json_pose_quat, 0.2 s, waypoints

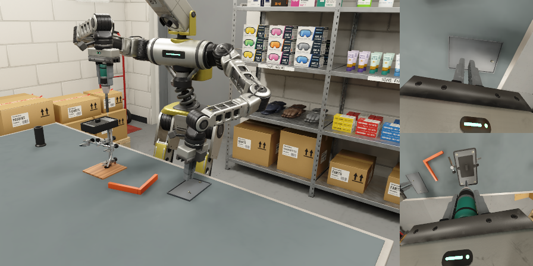R 472 -69 352, 1 0 -100, 0 -100 0, 34. L 487 299 63, 1 -15 -99, -99 17 -4, 10. Base. Camera 1419 835 595, -83 -44 -33, -48 88 2
{"right": {"position": [0.472, -0.069, 0.352], "rotation": [0.002, 1.000, 0.001, 0.003], "gripper": 0.034}, "left": {"position": [0.487, 0.299, 0.063], "rotation": [0.046, 0.643, -0.762, 0.062], "gripper": 0.010}, "base": [0.000, 0.000, 0.000]}

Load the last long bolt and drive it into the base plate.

{"right": {"position": [0.474, -0.074, 0.347], "rotation": [0.003, 1.000, 0.001, 0.004], "gripper": 0.000}, "left": {"position": [0.495, 0.316, 0.048], "rotation": [0.005, 0.635, -0.773, 0.004]}}
